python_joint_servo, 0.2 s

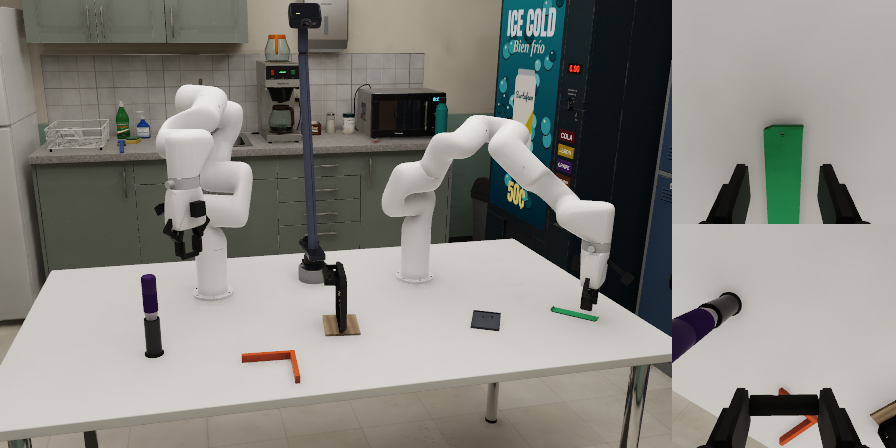R joints -21 -33 8 141 6 70 122, 374 -393 265, 4 1 -100, -66 75 -1, 48. L joints -12 35 -35 106 27 48 -17, 470 708 58, 0 0 -100, 68 -73 0, 48. Camera 1999 -380 785, -94 21 -28, 22 98 0
right.servo_j([-0.373, -0.572, 0.134, 2.457, 0.097, 1.220, 2.124])
right.gripper.move(0.048)
left.servo_j([-0.201, 0.606, -0.613, 1.850, 0.464, 0.829, -0.304])
left.gripper.move(0.048)

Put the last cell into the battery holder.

right.servo_j([-0.300, -0.586, 0.210, 2.466, 0.144, 1.237, 2.141])
right.gripper.move(0.043)
left.gripper.move(0.049)
